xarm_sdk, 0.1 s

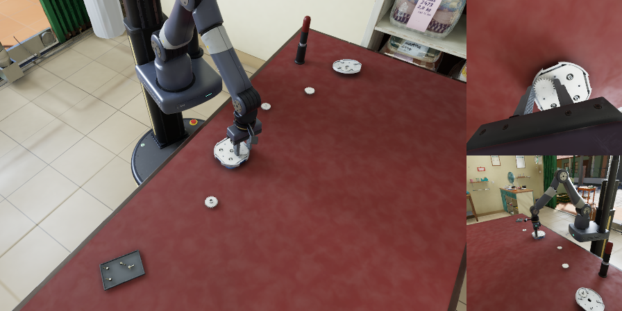R 515 31 42, 0 -3 -100, 1 -100 3, 41. Base. Camera 1135 -415 966, -52 34 -78, 55 84 0
arm.set_servo_cartesian([515.1, 30.6, 41.7, 178.2, 0.1, 0.6])
arm.set_gripper_position(319)
base.move(0.0, 0.0, 0.0)

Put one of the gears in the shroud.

arm.set_servo_cartesian([513.9, 30.3, 40.1, 178.3, -0.4, 0.6])
arm.set_gripper_position(242)
base.move(0.1, 0.1, 0.0)
